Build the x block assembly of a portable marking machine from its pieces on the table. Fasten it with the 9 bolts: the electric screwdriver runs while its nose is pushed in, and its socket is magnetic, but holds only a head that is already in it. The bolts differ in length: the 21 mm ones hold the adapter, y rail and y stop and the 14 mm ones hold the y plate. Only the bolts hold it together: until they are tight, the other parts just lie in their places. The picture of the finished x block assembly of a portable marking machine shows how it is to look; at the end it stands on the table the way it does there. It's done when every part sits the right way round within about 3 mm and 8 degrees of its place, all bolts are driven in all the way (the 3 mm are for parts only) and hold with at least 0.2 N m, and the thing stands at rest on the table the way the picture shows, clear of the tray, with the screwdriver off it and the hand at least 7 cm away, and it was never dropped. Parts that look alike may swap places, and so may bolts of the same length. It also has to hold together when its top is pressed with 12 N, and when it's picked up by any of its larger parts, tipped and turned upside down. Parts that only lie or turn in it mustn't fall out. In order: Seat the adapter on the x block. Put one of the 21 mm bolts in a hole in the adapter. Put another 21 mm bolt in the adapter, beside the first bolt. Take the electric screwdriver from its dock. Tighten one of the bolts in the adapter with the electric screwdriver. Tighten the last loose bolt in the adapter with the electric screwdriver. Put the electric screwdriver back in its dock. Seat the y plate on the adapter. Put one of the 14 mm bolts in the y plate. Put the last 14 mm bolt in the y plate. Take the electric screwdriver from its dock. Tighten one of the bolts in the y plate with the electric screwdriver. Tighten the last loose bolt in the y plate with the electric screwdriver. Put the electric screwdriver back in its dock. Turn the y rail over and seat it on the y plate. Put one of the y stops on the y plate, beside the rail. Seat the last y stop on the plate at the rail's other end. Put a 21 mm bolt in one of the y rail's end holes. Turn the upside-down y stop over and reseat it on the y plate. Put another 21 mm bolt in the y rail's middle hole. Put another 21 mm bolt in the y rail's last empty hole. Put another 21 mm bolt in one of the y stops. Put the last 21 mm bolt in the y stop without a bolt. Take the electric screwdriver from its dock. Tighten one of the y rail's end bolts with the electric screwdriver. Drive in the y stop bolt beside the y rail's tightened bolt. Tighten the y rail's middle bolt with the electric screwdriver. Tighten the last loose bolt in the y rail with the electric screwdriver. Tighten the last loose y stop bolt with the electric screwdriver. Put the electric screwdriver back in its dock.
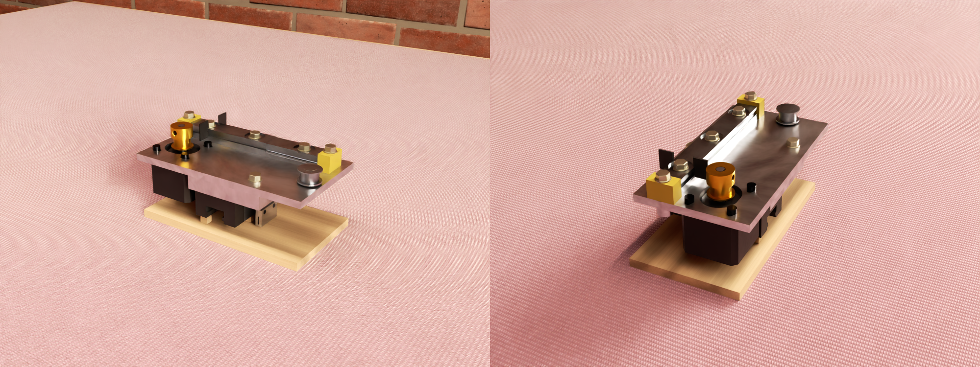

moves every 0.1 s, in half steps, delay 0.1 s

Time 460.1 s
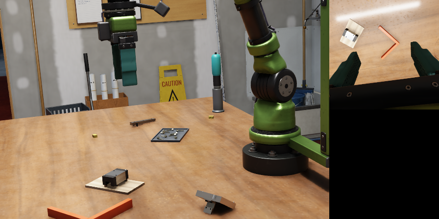C512 R477538515501600499523499403094e542484558

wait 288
R502502499
R508506499500496500500
R518514498500492500500
R531526493499488503500
R543538491499484503500
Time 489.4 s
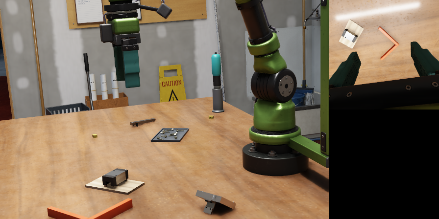C512 R479540515501600499526499403094e543483558

R556550490499480503500
R564560490499478503500
R566566493499476503500
R564570494499476503500
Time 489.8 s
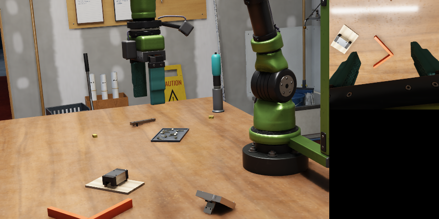C512 R490550513498600498539499408094e551480562

R562572495498478501500
R561572493498478501500
R557572494499478503500
R556574495499478503500
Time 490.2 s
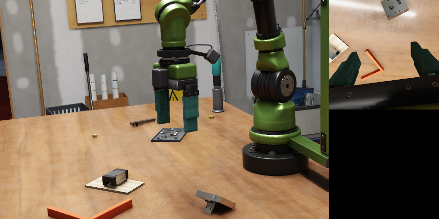C512 R503565512497600497554499416094e556479565

R554578497499480503500
R552576498498482501500
R544566499498484501500
R535554498498486501500
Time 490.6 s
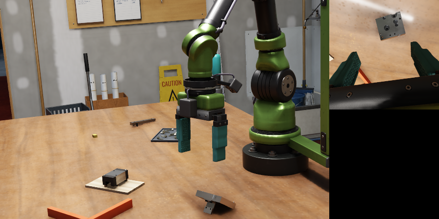C512 R515582511496600495565499424094e557479563

R523540498500490500500
R515524499500494500500
R506510500
hold
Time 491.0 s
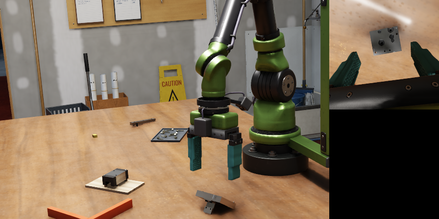C512 R521591511496600495571499430094e555480561

hold
R500500500
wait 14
R499506498
R499512498
R499522496
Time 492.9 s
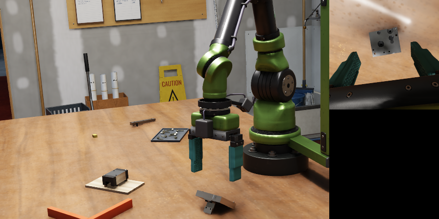C512 R521591511496600494571499430094e554480560

R496530495501498502500
R497536497
R499536496
R499534496
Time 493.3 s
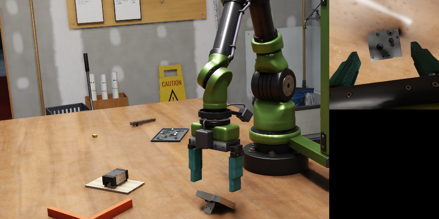C512 R520597510495600495572500430094e550482556

R499528498
R500520500
R499514498
hold
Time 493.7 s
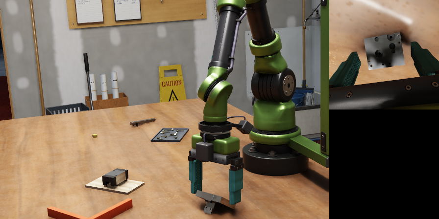C512 R520603510495600495572500430094e547484552

hold
R498500501500500500460
R500500500500500500460
R500500500500500500460
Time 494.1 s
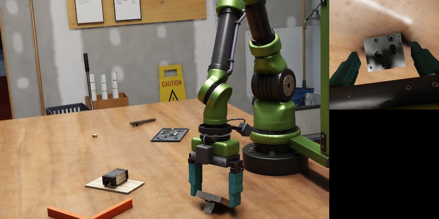C512 R520604509495600495572500430094e546484551

R500500500500500500460
R500500500500500500460
R500500500500500500460
R500500500500500500490
R500500500500500500490
R500500500500500500490
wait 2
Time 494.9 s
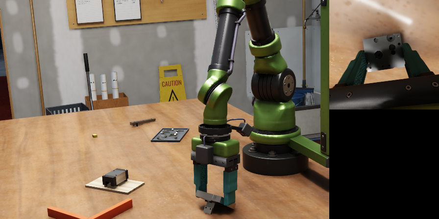C512 R520604509495600495572500430066e546484551

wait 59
R500496500
R500488500
R500474500
R497460503499504498500
R487450511501510496500
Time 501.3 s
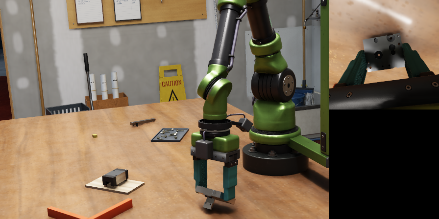C512 R520601509495600495572500430066e548483553

R471448521503518490500
R453452530504528488500
R436460542505538483500
R427470550504546482500
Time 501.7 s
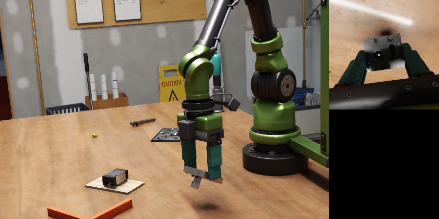C512 R513590514502600497559496420066e550481559

R422478554503548480500
R422486556503548480500
R425490557503548480500
R428494560503548478500
